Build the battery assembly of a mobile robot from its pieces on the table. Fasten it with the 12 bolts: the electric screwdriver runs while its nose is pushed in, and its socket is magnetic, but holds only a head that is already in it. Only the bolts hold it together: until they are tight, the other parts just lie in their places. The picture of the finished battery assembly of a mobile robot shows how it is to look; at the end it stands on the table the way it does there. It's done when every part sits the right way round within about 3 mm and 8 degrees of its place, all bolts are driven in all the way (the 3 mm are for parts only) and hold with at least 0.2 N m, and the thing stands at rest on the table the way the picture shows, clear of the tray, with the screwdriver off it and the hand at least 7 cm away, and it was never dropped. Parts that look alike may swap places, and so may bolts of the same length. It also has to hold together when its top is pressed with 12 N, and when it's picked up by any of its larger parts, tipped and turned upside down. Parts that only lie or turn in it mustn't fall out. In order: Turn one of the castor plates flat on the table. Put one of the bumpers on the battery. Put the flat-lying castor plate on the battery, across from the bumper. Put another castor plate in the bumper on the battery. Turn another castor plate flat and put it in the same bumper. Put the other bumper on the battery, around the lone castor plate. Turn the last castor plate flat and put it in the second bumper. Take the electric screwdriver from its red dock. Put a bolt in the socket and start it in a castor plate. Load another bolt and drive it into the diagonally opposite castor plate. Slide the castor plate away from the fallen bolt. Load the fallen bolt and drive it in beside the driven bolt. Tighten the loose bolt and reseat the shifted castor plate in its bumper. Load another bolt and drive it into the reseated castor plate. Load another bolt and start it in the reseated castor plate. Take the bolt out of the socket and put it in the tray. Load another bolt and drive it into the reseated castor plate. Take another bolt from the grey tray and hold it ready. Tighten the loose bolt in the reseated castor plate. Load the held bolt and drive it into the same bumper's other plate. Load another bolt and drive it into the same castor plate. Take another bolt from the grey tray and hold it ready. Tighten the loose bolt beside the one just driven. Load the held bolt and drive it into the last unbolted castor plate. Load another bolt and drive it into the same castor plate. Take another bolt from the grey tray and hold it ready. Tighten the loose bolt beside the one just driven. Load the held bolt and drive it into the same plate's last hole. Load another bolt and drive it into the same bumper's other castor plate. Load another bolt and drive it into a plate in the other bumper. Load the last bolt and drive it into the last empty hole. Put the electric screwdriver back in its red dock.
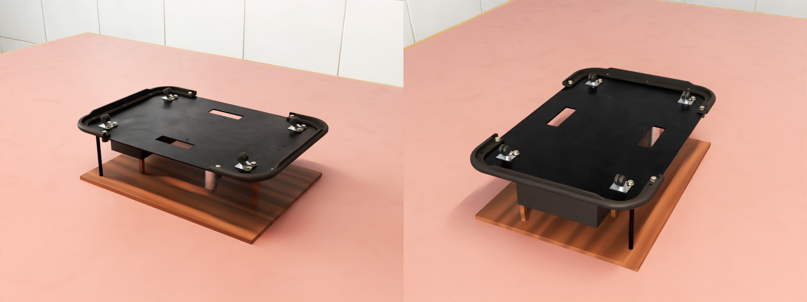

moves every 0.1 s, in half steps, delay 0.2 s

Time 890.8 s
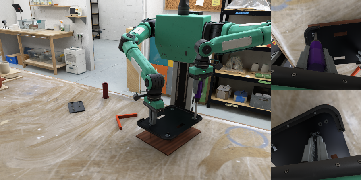C522 R523640486500600500450500587008e490557569 L578604499500600500412500453028e668531510

hold
hold
hold
hold
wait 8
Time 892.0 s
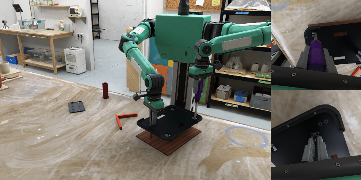C522 R523640486500600500450500587008e490557569 L578604499500600500412500453028e668531510

hold
hold
hold
hold
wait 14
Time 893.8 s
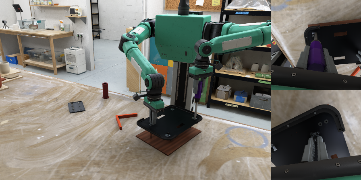C522 R523640486500600500450500587008e490557569 L578604499500600500412500453028e668531510

hold
hold
hold
hold
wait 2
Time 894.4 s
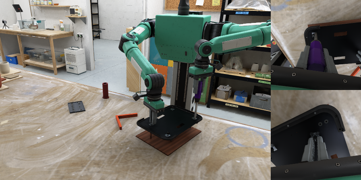C522 R523640486500600500450500587008e490557569 L578604499500600500412500453028e668531510

hold
hold
hold
hold
hold
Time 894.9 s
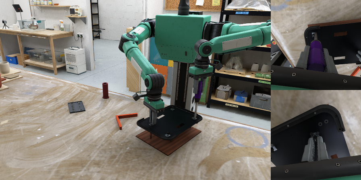C522 R523640486500600500450500587008e490557569 L578604499500600500412500453028e668531510

hold
hold
hold
hold
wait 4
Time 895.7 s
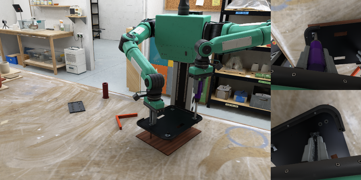C522 R523640486500600500450500587008e490557569 L578604499500600500412500453028e668531510

hold
hold
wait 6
R500492503 L500498503
R500488503 L501500506
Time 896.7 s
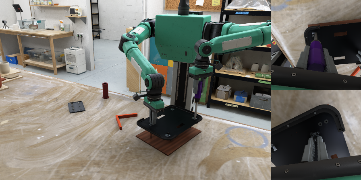C522 R523640486500600500450500587008e490557569 L578604499500600500412500453028e668531510

R498482503 L499502504
R494476505500496500500 L500504503
R488470509500490500500 L499506502
R482472511500484500500 L497510500
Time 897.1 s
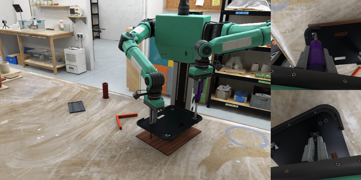C522 R522638486500600500450500586008e489556570 L578605499500600500412500453028e668531510

R478482513500480500500 L500508500
R475494514500478500500 L503506502
R476502512500480500500 L502504504
R480508510500482500500 L501504506
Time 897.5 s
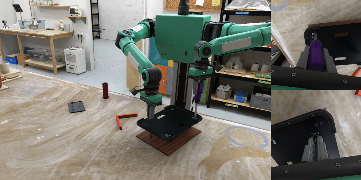C522 R518634488500600500439500579008e485553571 L578606499500600500412500453028e668531510

R487510508500488500500 L498504503
R494510505 L497506500
L500506500
L503508500
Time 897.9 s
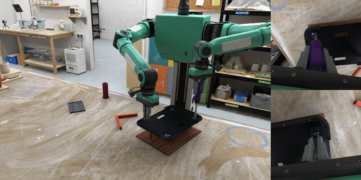C522 R515636489500600500431500572008e481553572 L578606499500600500412500453028e668531510

hold
L500506503
hold
hold
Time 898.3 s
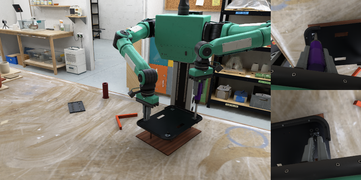C522 R515636490500600500431500572008e481554573 L578606499500600500412500453028e668532510

hold
hold
L502504501
hold
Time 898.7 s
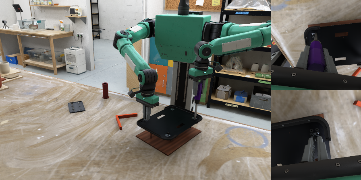C522 R515636490500600500431500572008e481554573 L578606499500600500412500453028e668532510

L500504503
L500506503
hold
hold
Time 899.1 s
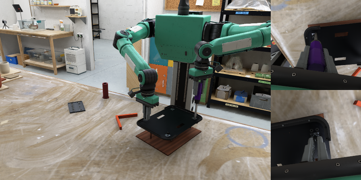C522 R515636490500600500431500572008e481554573 L578606499500600500412500453028e668532510

hold
hold
L500506503
hold
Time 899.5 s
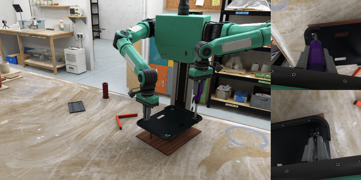C522 R515636490500600500431500572008e481554573 L578606499500600500412500453028e668532510

hold
L500506503
hold
L500506503
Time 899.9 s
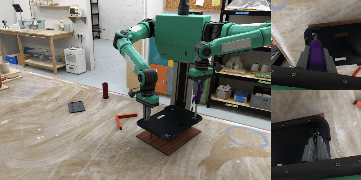C522 R515636490500600500431500572008e481554573 L578607499500600500412500453028e668532510

hold
hold
hold
L500506503
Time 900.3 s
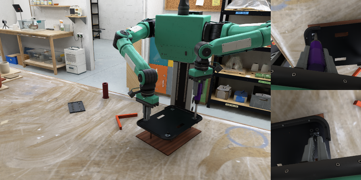C522 R515636490500600500431500572008e481554573 L578607499500600500412500453028e668532510

hold
hold
hold
hold
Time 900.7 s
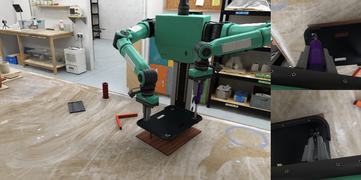C522 R515636490500600500431500572008e481554573 L578607499500600500412500452028e668532510

hold
hold
hold
hold
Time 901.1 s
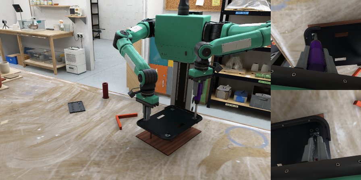C522 R515636490500600500431500572008e481554573 L578607499500600500412500453028e668532510

hold
hold
hold
hold
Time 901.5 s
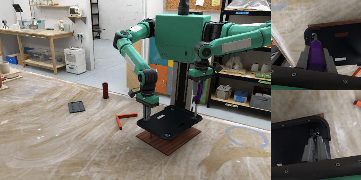C522 R515636490500600500431500572008e481554573 L578607499500600500412500453028e668532510

hold
hold
hold
hold
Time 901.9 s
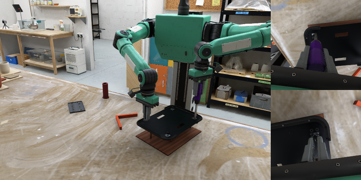C522 R515636490500600500431500572008e481554573 L578607499500600500412500453028e668532510

hold
hold
hold
hold
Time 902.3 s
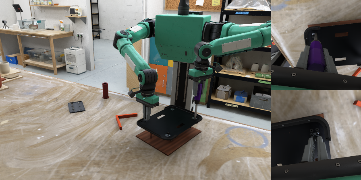C522 R515636490500600500431500572008e481554573 L578607499500600500412500453028e668532510

hold
hold
hold
hold
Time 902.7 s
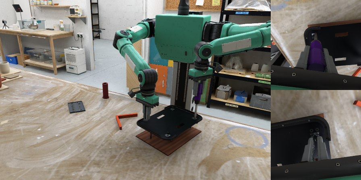C522 R515636490500600500431500572008e481554573 L578607499500600500412500453028e668532510

hold
hold
hold
hold
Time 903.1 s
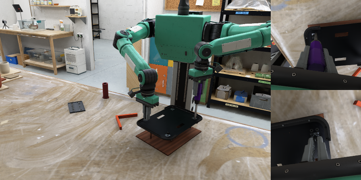C522 R515636490500600500431500572008e481554573 L578607499500600500412500453028e668532510

hold
hold
L500500503
L500496503
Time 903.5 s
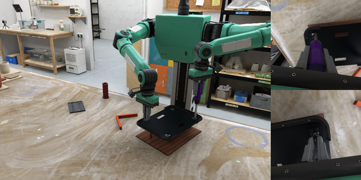C522 R515636490500600500431500572008e481554573 L578607499500600500412500453028e668532510

L500494503
L500492503
L500490503
L499488504
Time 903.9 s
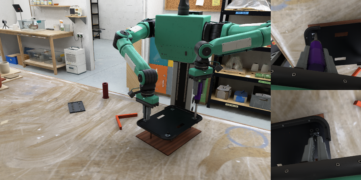C522 R515636489500600500431500572008e481554573 L578606499500600500412500453028e668532510

L498482503
L498482503
L499484502
L500486503
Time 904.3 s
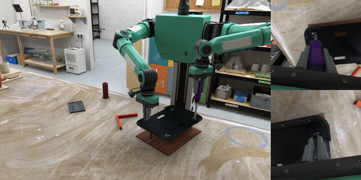C522 R515636489500600500431500572008e481554573 L578604499500600500412500453028e668531510

L499486504
L497488508
L494488508
L491488508
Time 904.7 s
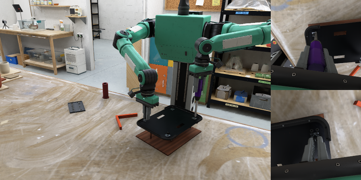C522 R515636489500600500431500572008e481554573 L578602499500600500412500453028e669530510

L491488508
L493490510
L494490511e491490498
L494490511
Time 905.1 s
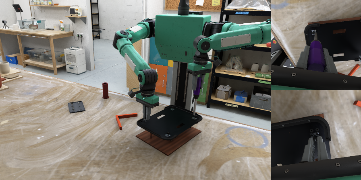C522 R515636489500600500431500572008e481554573 L576600500500600500412500453028e667529510

L494488511
L494490508
L496492505
hold
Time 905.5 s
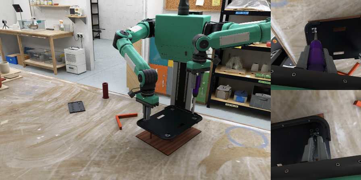C522 R515636489500600500431500572008e481554573 L575598502500600500412500453028e666528510

hold
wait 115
R499500504 L500498503500494500500
R499502504 L500500503500484500500
R499506502 L500506503500472500500
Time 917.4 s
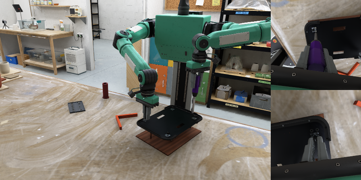C522 R515636489500600500431500572008e481554573 L575598502500600500412500453028e666528510

R499508502 L502512501500462500500
R499510502 L502516501500462500500
R499510502 L502518501500468500500
R499508504 L500514503498480499500
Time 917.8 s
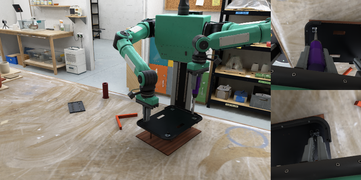C522 R515638489500600500431500572008e482555572 L575600502500600500422500437028e666528510

R499504504 L500510503498490499500
L499504504500496500500
L499500504
L500498503
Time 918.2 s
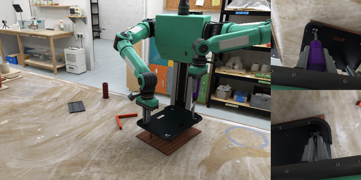C522 R515640489500600500431500572008e482556572 L575604502500600500434500425028e666530509

L502500501
L500498500500498500500
L500496500
L499496504498494499500
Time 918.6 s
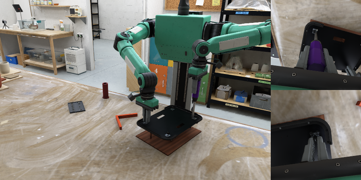C522 R515640489500600500431500572008e482556572 L575605502500600500434500425028e666530509

L498496509500492500500
L498496506500492500500
hold
L500498500500502500500
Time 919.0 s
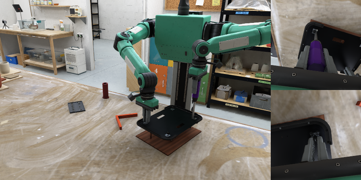C522 R515640489500600500431500572008e482556572 L575605502500600500438500422028e666530509

L502498501500508500500
L501498506500516500500e496496499
L498496509500520500500
L498498506500506500500
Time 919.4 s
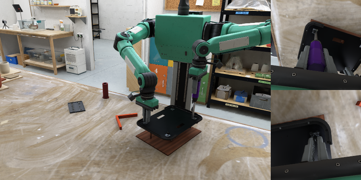C522 R515640489500600500431500572008e482556572 L575605501500600500437500422028e666530509

L498498499500492500500
L498500499498492499500
L499500502498496499500
hold
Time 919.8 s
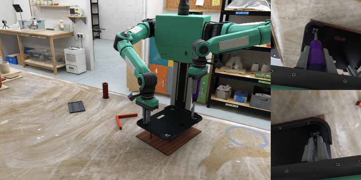C522 R515640489500600500431500572008e482556572 L575605502499600500433500425028e666530509

L500500503500500500500
hold
hold
hold
